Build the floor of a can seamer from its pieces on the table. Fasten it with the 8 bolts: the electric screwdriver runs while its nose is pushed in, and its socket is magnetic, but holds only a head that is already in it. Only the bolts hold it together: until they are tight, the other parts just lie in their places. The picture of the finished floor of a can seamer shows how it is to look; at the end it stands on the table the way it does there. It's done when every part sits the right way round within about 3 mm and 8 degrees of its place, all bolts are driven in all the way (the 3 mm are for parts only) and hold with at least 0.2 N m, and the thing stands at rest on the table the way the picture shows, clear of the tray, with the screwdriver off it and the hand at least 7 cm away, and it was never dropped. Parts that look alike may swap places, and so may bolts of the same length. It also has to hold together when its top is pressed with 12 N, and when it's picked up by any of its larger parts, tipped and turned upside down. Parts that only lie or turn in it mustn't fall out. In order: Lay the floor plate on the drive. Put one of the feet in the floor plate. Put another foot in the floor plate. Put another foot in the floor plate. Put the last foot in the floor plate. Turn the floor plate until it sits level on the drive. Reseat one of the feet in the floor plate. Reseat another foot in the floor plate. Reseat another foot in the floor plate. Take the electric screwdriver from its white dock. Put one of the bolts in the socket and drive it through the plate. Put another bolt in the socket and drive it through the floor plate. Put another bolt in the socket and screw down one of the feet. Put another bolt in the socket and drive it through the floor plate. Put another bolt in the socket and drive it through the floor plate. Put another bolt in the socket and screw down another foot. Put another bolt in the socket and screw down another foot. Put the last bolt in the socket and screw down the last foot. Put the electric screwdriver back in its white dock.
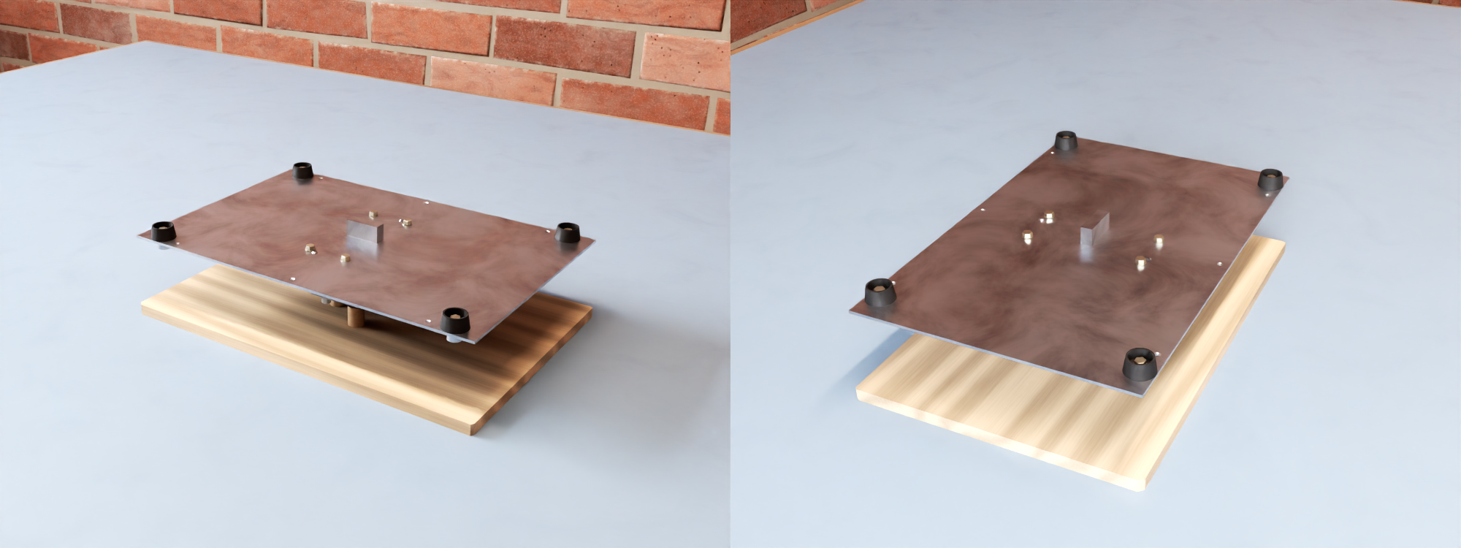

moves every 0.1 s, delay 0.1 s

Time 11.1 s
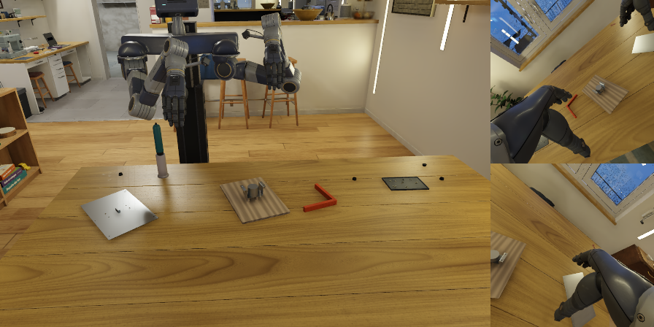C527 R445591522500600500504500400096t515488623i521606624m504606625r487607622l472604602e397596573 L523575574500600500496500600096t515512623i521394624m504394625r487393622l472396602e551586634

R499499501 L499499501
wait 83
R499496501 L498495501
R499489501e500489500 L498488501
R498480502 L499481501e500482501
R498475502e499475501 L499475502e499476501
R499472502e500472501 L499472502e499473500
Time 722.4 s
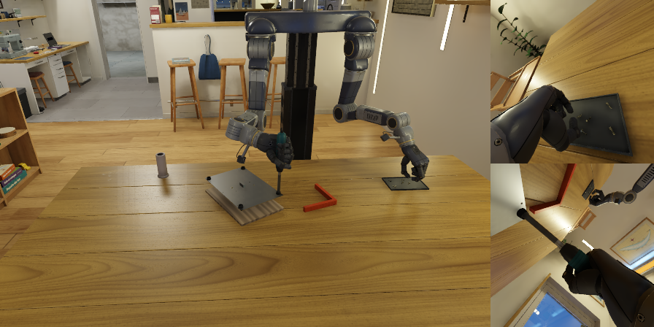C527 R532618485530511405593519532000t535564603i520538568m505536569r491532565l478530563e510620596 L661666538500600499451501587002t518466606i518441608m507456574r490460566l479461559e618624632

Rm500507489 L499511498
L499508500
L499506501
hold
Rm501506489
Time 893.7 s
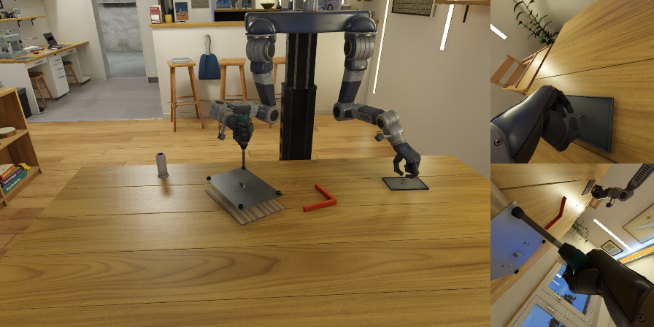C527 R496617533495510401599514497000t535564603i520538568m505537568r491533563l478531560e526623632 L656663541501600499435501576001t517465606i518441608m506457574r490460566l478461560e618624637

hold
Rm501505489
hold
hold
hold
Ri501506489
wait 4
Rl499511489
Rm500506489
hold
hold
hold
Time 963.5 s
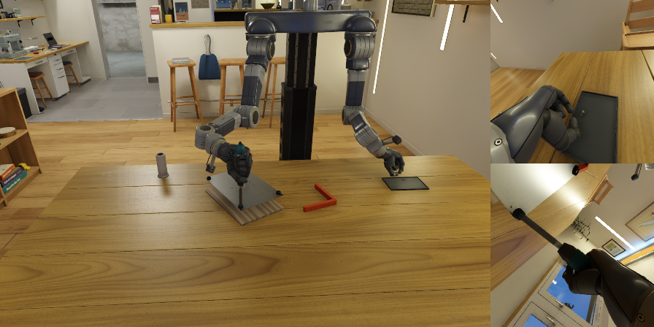C527 R495618464506509401599514507000t535564603i520538568m505537568r491533563l478532559e500610580 L653665548530591471424504435002t518465606i518441608m507456574r490460566l479461559e623625622

R501502502i501506489
R501498500r499510491e504499497
R501497500
hold
hold
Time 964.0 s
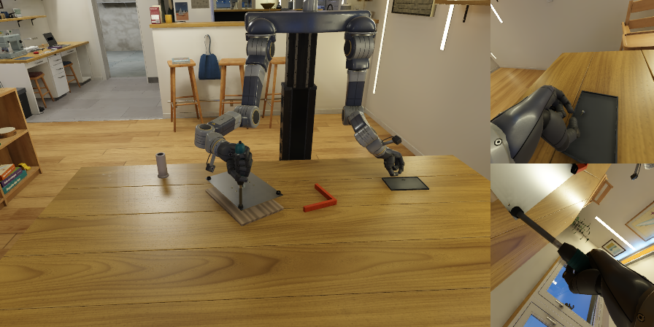C527 R495617463506510401599514508000t535564603i520538568m505537568r491533563l478532559e500610579 L653665548530591471424504435002t518465606i518441608m507456574r490460566l479461559e623625622

hold
hold
hold
hold
hold
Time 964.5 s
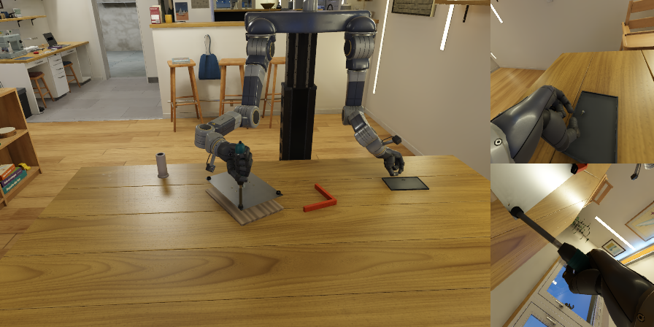C527 R495617463506509401599514508000t535564603i520538568m505537568r491533563l478532559e500610579 L653665548530591471424504435002t518465606i518441608m507456574r490460566l479461559e623625622

hold
Rr498510491
Rl500510489
hold
hold
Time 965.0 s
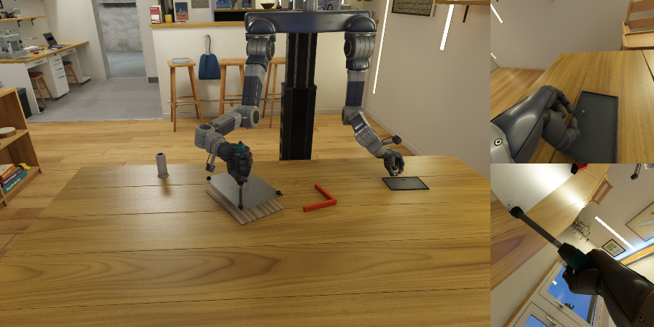C527 R495617463506510401599514508000t535564603i520538568m505537568r490533563l478532560e500610579 L653665548530591471424504435002t518465606i518441608m507456574r490460566l479461559e623625622

hold
Rr499510491
Rl499510489
hold
Ri501506489
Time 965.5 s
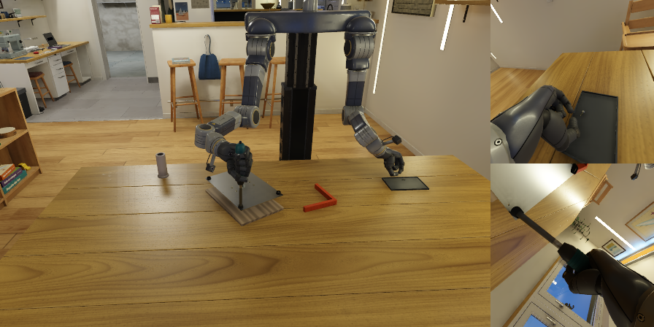C527 R495617463506510401599514508000t535564603i520538568m505537568r490533563l478532560e500610579 L653665548530591471424504435002t518465606i518441608m507456574r490460566l479461559e623625622

hold
hold
hold
hold
hold
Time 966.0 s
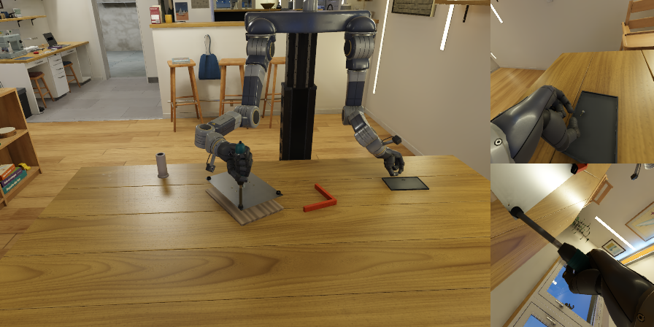C527 R495617463506510401599514508000t535564603i520538568m505537568r490533563l478532560e500610579 L653665548530591471424504435002t518465606i518441608m507456574r490460566l479461559e623625622

hold
hold
hold
hold
hold
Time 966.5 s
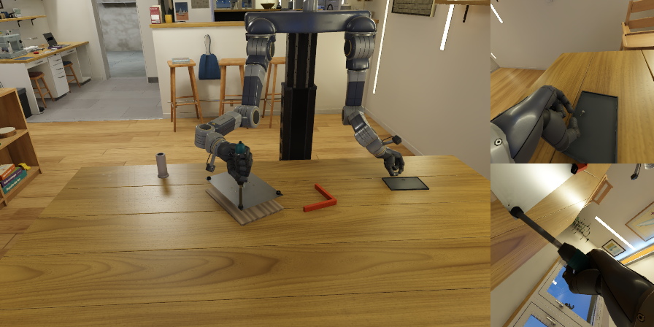C527 R495617463506510401599514508000t535564603i520538568m505537568r490533563l478532560e500610579 L653665548530591471424504435002t518465606i518441608m507456574r490460566l479461559e623625622

hold
Rr500510491
hold
Rl500510489
Rr499510491
Rm500506489
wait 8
Rr498510491
Rl499510489
hold
Ri501506490
hold
Rr499510491
Rm500506490
hold
hold
hold
hold
hold
hold
hold
Rl500510489
hold
hold
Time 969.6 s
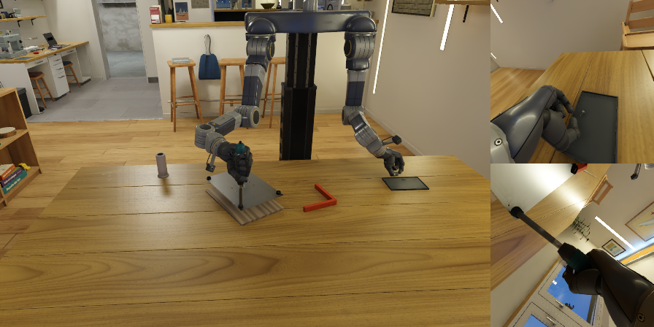C527 R495617463506510401599514508000t535564603i520538568m505537567r490533563l478532560e500610579 L653665548530591471424504435002t518465606i518441608m507456574r490460566l479461559e623625622

hold
hold
Rr500510491
hold
hold
Rr499510491
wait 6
Rl499510489
L501500501
L506503498
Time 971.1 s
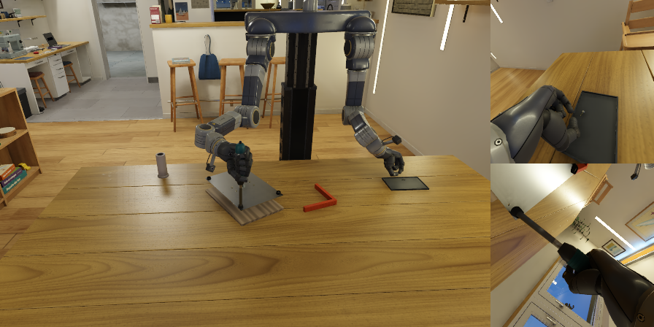C527 R495617463506510401599514508000t535564603i520538568m505537567r491533563l478532560e500610579 L653665548530591471424504435002t518465606i518441608m507456574r490460566l479461559e623625622

Rr498510491 L510506495500499500500
L510508494
L508509496
L505509499
L502507500
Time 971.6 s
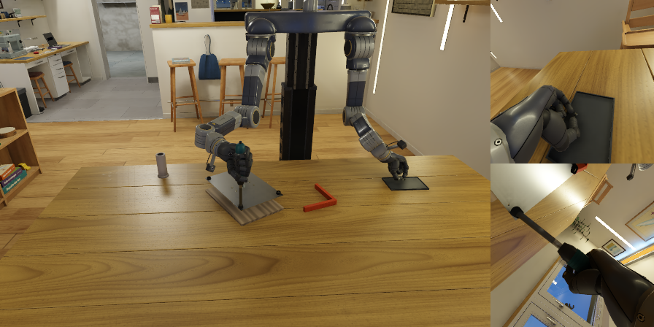C527 R495617463506510401599514508000t535564603i520538568m505537567r490533563l478532560e500610579 L658669545530591472425505434002t518465606i518441608m507456574r490460566l479461559e624625620

Rm501506490r499510491 L500504501
hold
L500503501
Lt500497500i500503500
Rm500506490 Lt500496500i501505500
Rl500510489 Li500505500
Li500505500
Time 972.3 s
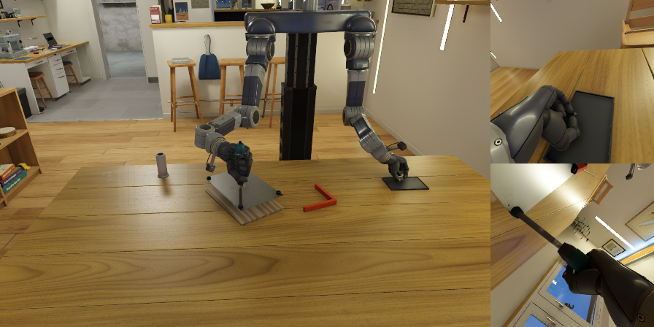C527 R495617463506509401599514508000t535564603i520538568m506537567r490533563l478532560e501610579 L658670545531591472425505434000t518462606i519443608m507456574r490460566l479461559e624625620

Li500505500
Lt500498501
L499502500t500497500
L499500500t500496500
L499498500t500499499i501503499
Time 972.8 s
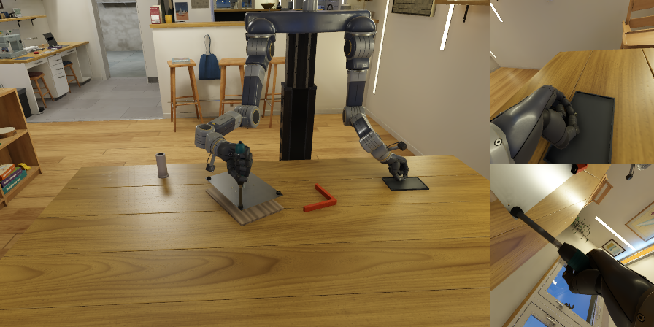C527 R495617463506509401599514508000t535564603i520538568m506537567r490533563l478532560e500610579 L658670546531591472425505434000t518460607i519446609m507457574r490460566l479461559e624625620

L499495500t500497498i501505497m500500497r500500497l500499498
L500491500t500497497l501500497
Rr500510491 L500493501500500500500t501495497i501505497m500500497r500500497l501499497
Ri500506489 Lm500500497r500500497l501499498
Lt501496498m500500497r500500497l500500498
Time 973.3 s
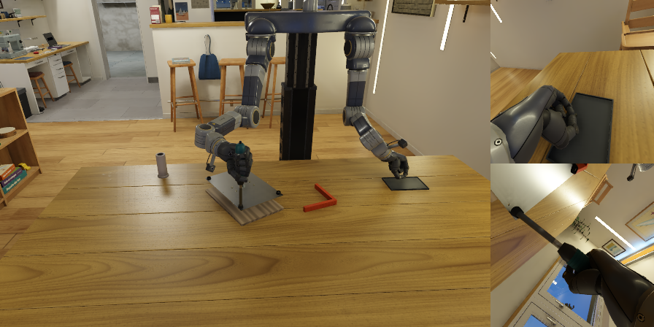C527 R495617463506510401599514508000t535564603i520538568m506537567r491533563l478532560e500610579 L658667545530591472425505434000t518460606i519447608m507456571r490460563l479461556e624625619

Lm500500497l500500498
Rr499510491 Lm500500497r500500497l500500498
Rm500506490 Lm500500497l500499498
Li500504498m500500497r500499498
Rl499510489 Ll500499499
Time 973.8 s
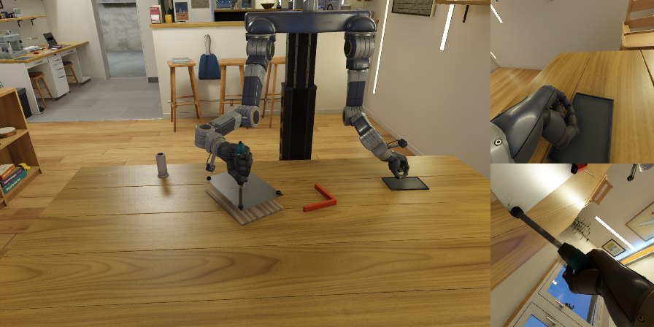C527 R495617463506510401599514508000t535564603i520538568m506537567r491533563l478532560e500610579 L658667545530591472425505434000t518460607i519448608m507456566r490460559l479460553e624625620

Ri501506489 Lm500499498r500499499l500499499
Lr500499499
hold
Rr498510491 Lr499499499
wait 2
L494499497500502500500
L483499492500505500500
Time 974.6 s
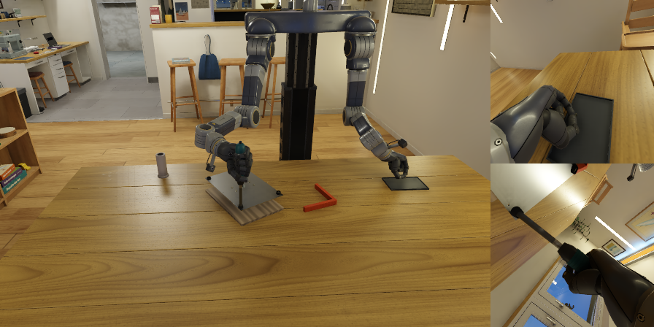C527 R495617463506510401599514508000t535564603i520538568m505537567r490533563l478532560e500610579 L657667545530591472424505435000t518460607i519448608m507455564r490458557l478459552e624625619

R500495501 L474499488500514500500
R500486501 L472499487500526501500
R502475503498498501500 L474500488500535501500
R506467506496493503500r499510491 L480500492499538501500
R517474510494488505500l500510489 L486499494499539501500t501495497
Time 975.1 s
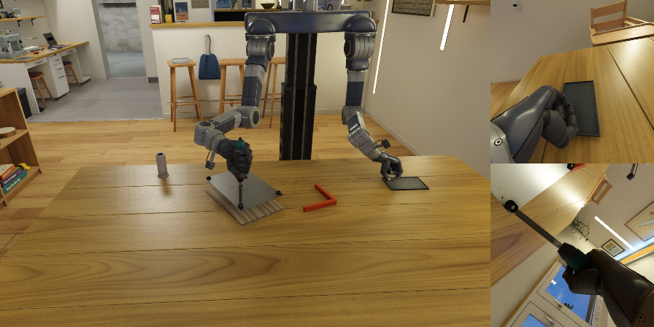C527 R496611464509508401598515510000t535564603i520538568m505537567r490533563l478532560e499609578 L643667538515591462404504472000t518460607i519448608m507455564r489458557l478459552e622625630

R529489515491483507500 L490499494499539501500
R538501520490480508500 L491500494500539501500
R541504524491481506500i501506490 L492501495500539501500e486493527
R540504525492484505500 L493500496499538500500
R536504525492486504500 L495499497499535500500
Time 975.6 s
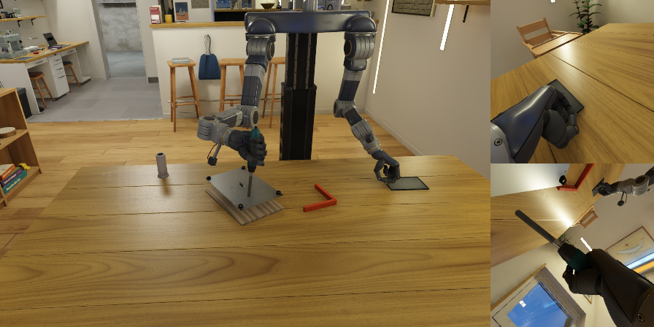C527 R514607474539494408588530536000t535564603i520538568m506537567r491533563l478532560e501611581 L636667535484592463410502544000t518460607i519448608m507455564r489458557l478459552e617622645

R534504524493487503500 L496499496499533501500
R533506523494487503500 L497499495499532501500
R533506523494487503500m499506491e510506507 L497499495500532501500
R533506525493487503500 L495499495500534500500
R534506526492487503500 L494499495500536500500t500495497
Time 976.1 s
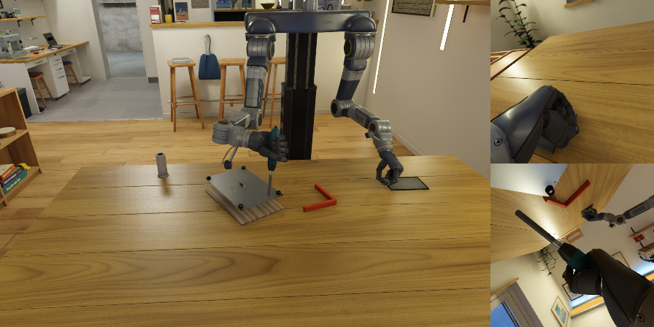C527 R534610487560485422576541551000t535564603i520538568m505537567r491533562l478532560e506615586 L632667532465592480452501588000t518460606i519448608m507455564r489458557l478459552e618623640

R535507528492486503500 L494499495500538501500
R537508529492486503500m500506491 L494498494499539501500
R537509529491486503500l499510489 L493498494499540500500
R536510530490485503500r500510492 L493499495500540500500
R535512531490485503500 L493499496501538500500
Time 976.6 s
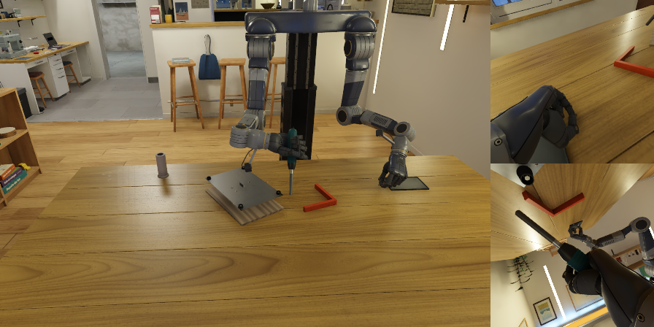C527 R554615503579477443559554560000t535564603i520538568m505537568r491533562l478532560e510619592 L628667530460591508522502597000t518460606i519448608m507455564r489458557l478459552e622624616

R535512532490485503500 L493500496501537500500
R534512532490484503500 L494503497500532500500
R533513532489484503500m501506490r499510491 L496506498500524500500
R533514532489484503500 L497508500500514500500
R532514532488484503500 L498508501
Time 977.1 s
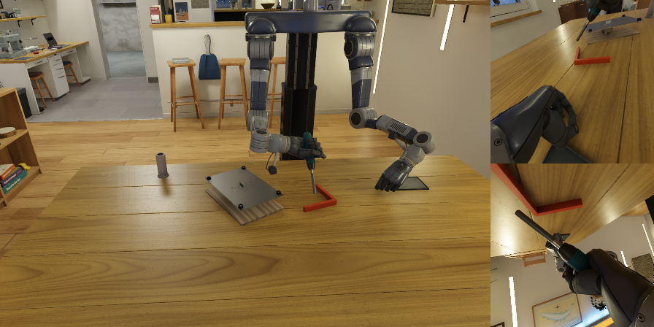C527 R573622521592473473538569562000t535564603i520538568m506537568r491533563l478532560e513620596 L626669529471591529571501570000t518460606i519448608m507455564r489458557l478459552e629619598

R531515533488484503500l500510489 L499506501
R530517533487484503500
R530518533486483503500r498510491e508501500
R529518533486483503500m500506490
R528518534486483504500 L500502501
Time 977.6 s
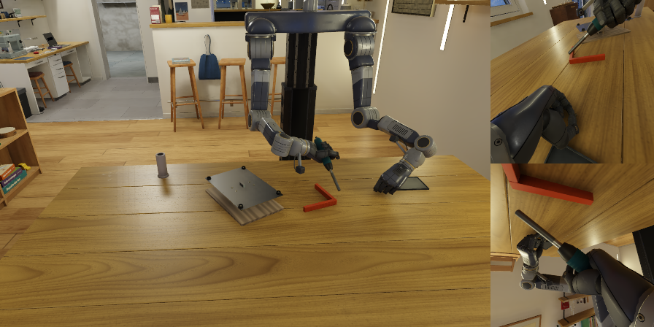C527 R591632540596475510517584551000t535564603i520538568m506537567r491533562l478532560e516621597 L626671529471591529573501568000t518460606i519448608m507455564r489458557l478459552e629619597

R526519534485483504500l500509489
R524520535484482504500l500508489
R520520537484482504500
R516520537484483505500r499510492
R512521537485484505500
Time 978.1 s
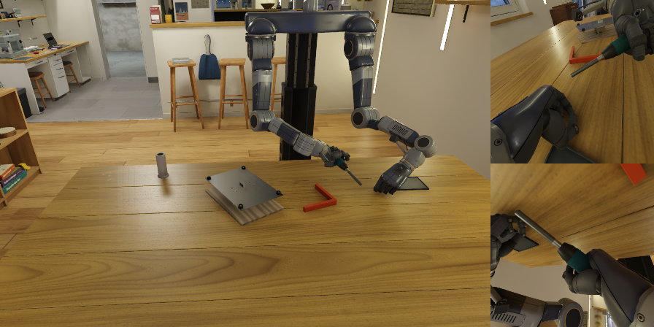C527 R603644561588489546498596527000t535564603i520538568m506537567r491533562l478532559e518621597 L626671529471591529573501568000t518460606i519448608m507455564r489458557l478459552e629619597

R510522529488487504500m499506490
R509522517492491503500
R509519504495495502500
R507516497
R505511495m500506490
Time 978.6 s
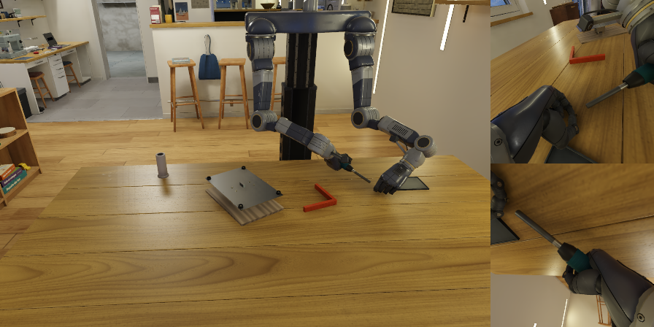C527 R609656571578501562490599510000t535564603i520538568m505537567r491533563l478532559e520620595 L626671529471591529573501568000t518460606i519448608m507455564r489458557l478459552e629619597

R503507497l500508490
R501503498
R500501500
hold
R499500500500500501500
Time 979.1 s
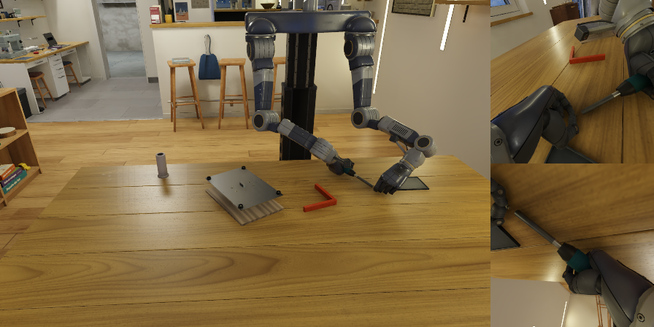C527 R610659569578502562490599509000t535564603i520538568m505537567r491533563l478532560e521620594 L626671529471591529573501568000t518460606i519448608m507455564r489458557l478459552e629619597

hold
hold
Rm501506490
hold
hold
hold
hold
Rm500506490
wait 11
Lt501496498
Rm499506490
hold
hold
Rm500506490
hold
Rr499510491
hold
hold
hold
hold
hold
hold
R501499499 Lt501490495i501508496m500500501r500500501l500500501
R503498497m501506490 Lt502484490i503513491
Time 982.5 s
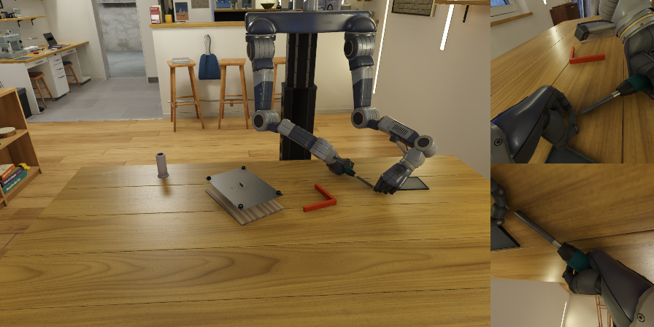C527 R610659569578502562490599509000t535564603i520538568m505537567r491533562l478532560e521620594 L626671529471591529573501568000t518460606i519448608m507455564r489458557l478459552e629619597

R504498496 L500501501t503481488i504516489r500499500l501500500
R503499497r499510492 Lm500500499r500499499l500500499
R502500498l501509490 Lr500499498
R502500498m500506490 Li504517488m500500498
R502500499
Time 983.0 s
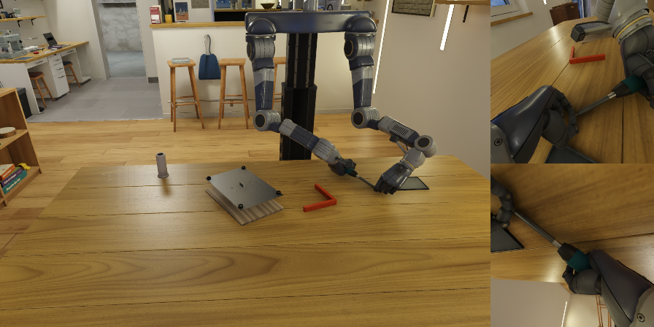C527 R612659567578502562490599509000t535564603i520538568m506537567r491533563l478532560e522619591 L626670529471591529573501568000t518459606i519448608m507455564r490457557l478459552e629619597

R502500499
R503501498 Ll501500499
R504502497
R504502497l500508489
R503501497 Lt503482487
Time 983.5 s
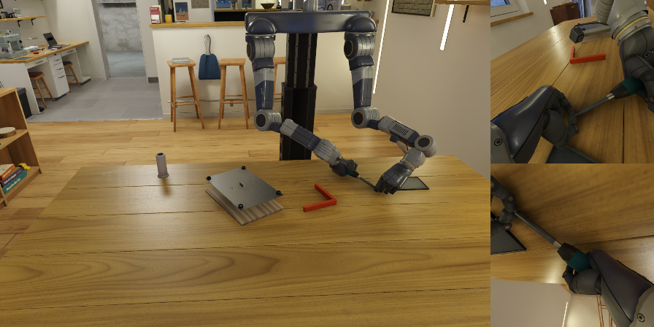C527 R613659566579503561490599509000t535564603i520538567m506537567r491533563l478532560e523618590 L626670528471591529573501569000t518459606i519448608m507455563r490457556l478459551e629619597

L498503504
L498502504
R499500501 L498503504
R497499502
R496498503
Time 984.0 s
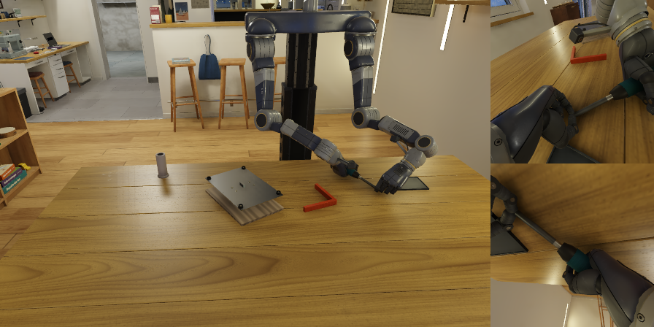C527 R613659566579503561490599508000t535564603i520538568m506537567r491533563l478532560e523618591 L626670528471591529573501569000t517459606i519448608m507455563r490457556l478459551e629619597

R496498503 Li504516489
hold
Rm499506490 L499503503500500499500
Rl500508490
hold
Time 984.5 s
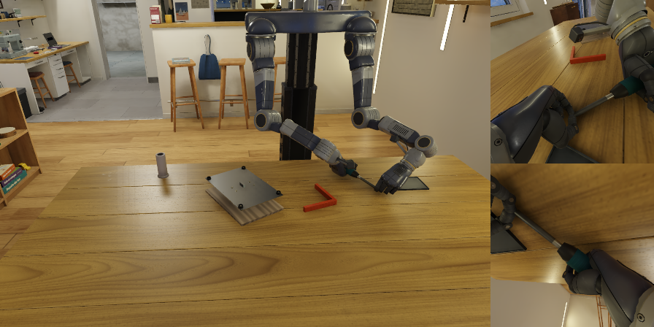C527 R612659566578502562490599509000t535564603i520538568m505537567r491533563l478532560e523618591 L626670528471591529573501568000t518459606i519449607m507455563r490457556l478459551e629619597

hold
Rm500506490
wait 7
Ri500507490l499508489
hold
Rm501506490
hold
Rl500508489
hold
hold
Rm500506490
Rl500508489
Ri501506490
Rr498510491
Rl501508489
hold
hold
hold
Rm499506490
hold
Rr499510492
hold
hold
Rl500508489
hold
Rm500506490
hold
hold
hold
hold
Ri501506491m501506491
Rr500510492
hold
hold
hold
hold
hold
Rm500506490r498510491
hold
Ri501506490
hold
Rm499506491
hold
hold
hold
Rr499510492
hold
hold
hold
Rm500506490
hold
hold
hold
hold
hold
hold
Rm501506490
hold
Rl501508490
Lt502486491i502511493
Lt501495497i501504498
Lt500501500i500499500
Lt500502500i500498500
Ri500506490m500506490 Lt499504500i499496500
Lt500506501i499495501
Rl500508490 Lt499508501i498492501m500501505r500501502l500500503
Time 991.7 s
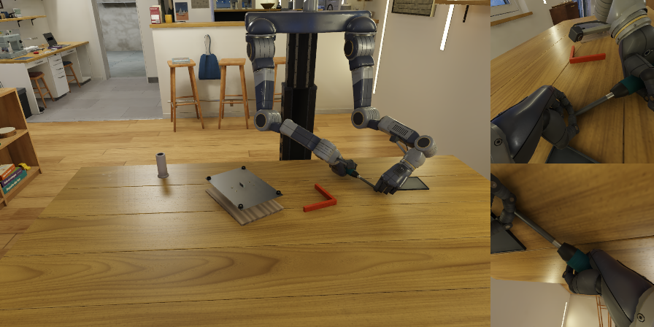C527 R612659567578502562490599509000t535564603i520538568m506537567r491533562l478532560e522618591 L626671529472591529573501568000t518460605i520447606m507455563r490457556l478459551e629619597

Rm499506491l499510489 L499501502t499509502i498493502m500502507r500502506l500501503
Lt499508502m500501509r500501504l501502506
Lt499506502i499496501l500501503
L499500502t500502501i500500501m499499505r500501505l501501505
Ri501506490 L500494502500499500500t500496499i501504498m499499501r500501504l500500502
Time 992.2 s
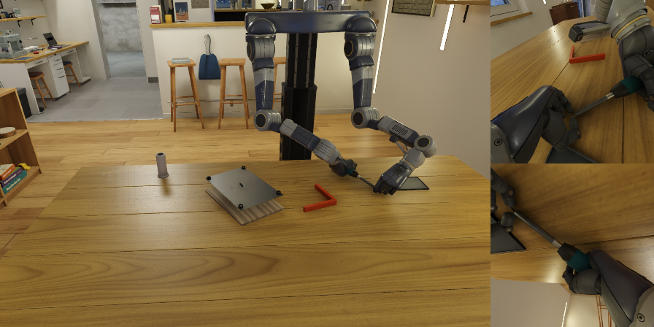C527 R612659567578502562490599509000t535564603i520538568m505537567r491533563l478532560e522618591 L626671529472591529573501568004t518468605i518439607m507457572r490459561l478460556e629619597

R499499502 L501486504499496499500t501491497i502509496m500500498r500500501l501500500
R496496505m500506490 L505478509497486495500t501487494i502512494m500500497r500500497l501500497
R494491508 L508473515496477491500t500501502i499497502m500500502r500500502l500500502
R493482507501501500500 L509470519495473490500m500500502r500500502l500500502
R492474503502503499500 L510470519495472489500t499506503r500500502
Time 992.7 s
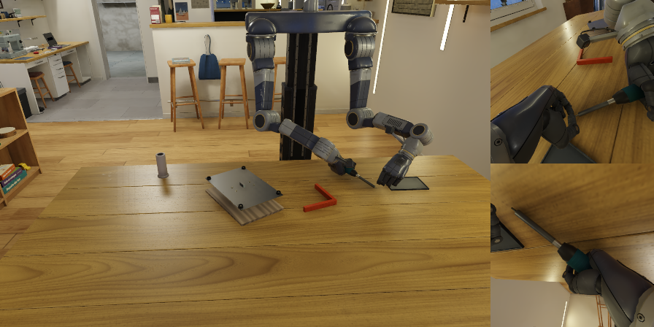C527 R611656569578502562490599510000t535564603i520538568m505537567r491533563l478532560e520620594 L629661533475595518554499584000t518461604i519445606m506457572r490460564l479461558e623624613

R484470495509509496500m501506490 L509472518496471489500m500500501r500500501l500500501
R475470486516516492500 L509474517497471489500
R469472483519520491500 L508475517498472488500
R467474483520521491500 L508477516499473488500
R466475483520522491500 L507480514499477490500
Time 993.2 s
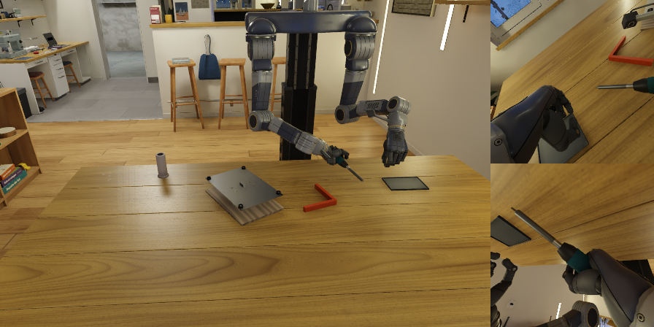C527 R599640562591480537506594534000t535564603i520538568m506537567r491533563l478532560e515623606 L635646541491600502503498600002t518466606i518441608m506457574r490460566l479461559e619624635

R465477483520522491500m500506490 L505485510499482492500
R464478484519522492500 L503492506500490496500
R463478484518522493500
R462479484517522493500
R462481485516521493500i501506490
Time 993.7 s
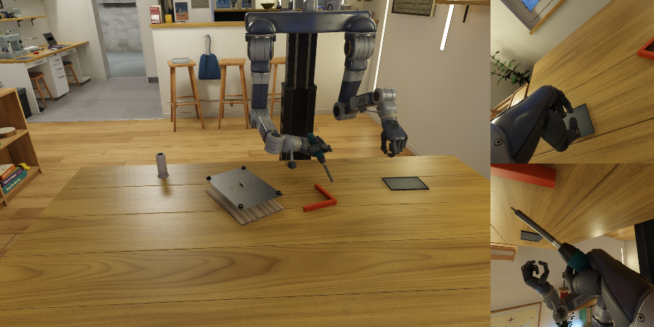C527 R579627551591461487539573556000t535564603i520538568m506537567r491533562l478532560e515625622 L637641545499600500481500598002t517466606i518441608m506457574r490460566l479461559e619624638

R461481486515521493500
R460481485515521494500
R460482485514521494500
R460484485513520495500l499509488
R459485486513520495500
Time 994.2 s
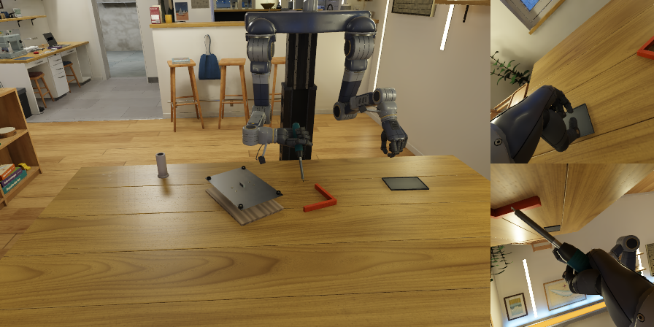C527 R557618541572462442569551552000t535564603i520538568m506537567r491533562l478532560e520624632 L637641545499600500482500598002t517466606i518441608m506457574r490460566l479461559e619624638

R458486486512520495500m499506490
R458487486511520495500
R458488486511519495500
R458489487510519496500l500510489
R457490487510519496500
